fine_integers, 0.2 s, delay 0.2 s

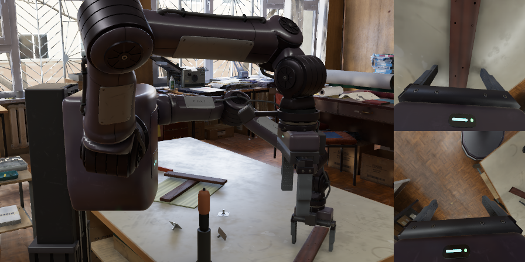R 410 -325 381, 0 0 -100, 0 100 0, 110. L 603 218 17, 1 0 -100, 88 -47 0, 104. Base. Camera 237 -1041 651, 0 98 -21, 100 0 0
40982,-32500,38069,6,-31408,-42,11000,60347,21759,1672,26922,16140,76,10443,0,0,0

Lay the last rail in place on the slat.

40975,-32518,38065,6,-31407,-43,11000,60263,21752,1413,26921,16126,91,10443,-7,17,1
